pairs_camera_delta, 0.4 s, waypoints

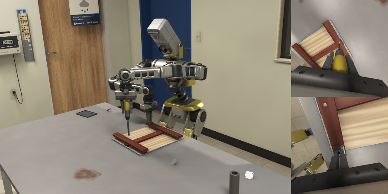R 27 154 1995, 5 95 29, -79 22 -57, 6. L -103 79 1685, 5 96 27, -99 1 13, 34. Base. Camera 1529, -5 -96 -29

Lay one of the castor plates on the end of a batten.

R: position x=+1 y=+3 z=+1 rotation rx=-0.5 ry=-0.3 rz=+0.0 grip=-6 | L: position x=+1 y=-1 z=+0 rotation rx=+0.3 ry=+0.4 rz=+0.3 grip=-10 | base forward=-1 left=+0 turn_left=+0.0
